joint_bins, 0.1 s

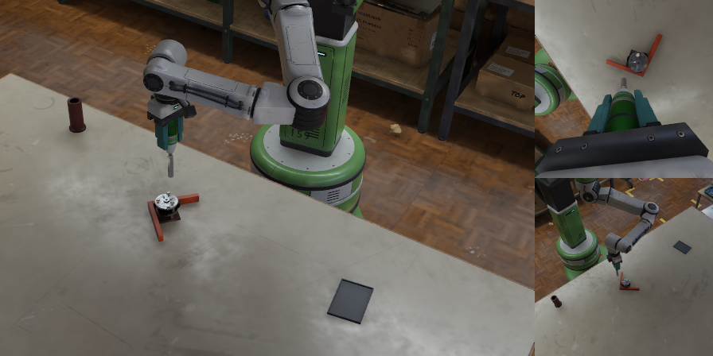R joints -37 73 90 119 -75 -98 28, 657 -148 193, 0 -1 -100, 94 -33 0, 37. Torso joints 451. Base. Camera 2048 590 1349, -74 -25 -63, -36 93 5

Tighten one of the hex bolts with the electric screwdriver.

123 127 129 128 129 129 131 74 128 128 128 128
